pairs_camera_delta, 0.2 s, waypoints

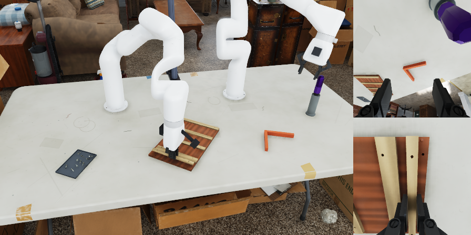R -13 142 1236, -1 82 57, -46 50 -73, 12. L 606 -206 1393, -28 89 36, 80 43 -43, 62. Camera 861, 0 -83 -56

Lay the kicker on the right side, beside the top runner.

R: position x=+0 y=+0 z=+0 rotation rx=-0.2 ry=+0.6 rz=-0.5 grip=-12 | L: position x=+49 y=-16 z=+9 rotation rx=+4.5 ry=+14.9 rz=-3.2
